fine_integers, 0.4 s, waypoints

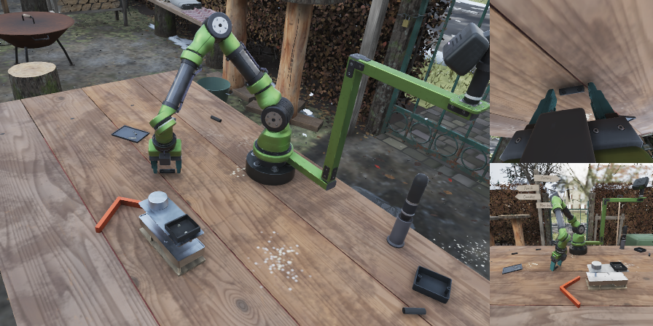R 304 -161 25, -17 -29 -94, 86 -51 0, 63. Camera 760 763 756, -53 -63 -56, -79 60 7
30407,-16127,2513,25540,14519,-4421,6291

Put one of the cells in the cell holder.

30479,-16071,2019,25532,14517,-4401,2291
